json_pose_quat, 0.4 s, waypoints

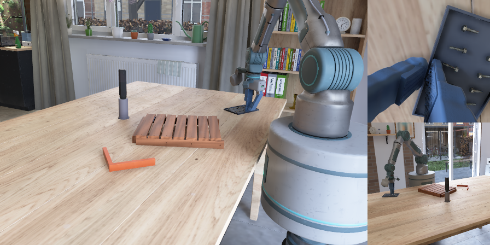R 329 -461 15, 3 -2 -100, 87 -49 3, 4. Base. Camera 67 942 405, 37 -87 -32, -92 -40 3
{"arm": {"position": [0.329, -0.461, 0.015], "rotation": [0.013, 0.863, 0.505, 0.007], "gripper": 0.004}, "base": [0.000, 0.000, 0.000]}

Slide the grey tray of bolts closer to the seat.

{"arm": {"position": [0.266, -0.443, 0.008], "rotation": [0.002, 0.816, 0.579, 0.003], "gripper": 0.007}}
